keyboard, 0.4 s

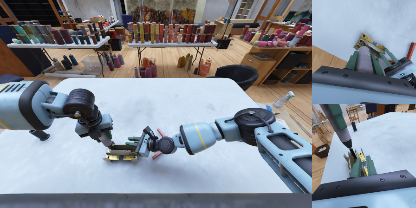R -137 513 241, -91 34 25, 26 0 97, 16. L -226 427 218, -1 100 -1, 95 1 32, 36. Base. Head 0 45. Camera 605, 0 71 71, 100 0 0

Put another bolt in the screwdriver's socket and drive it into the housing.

L> x36
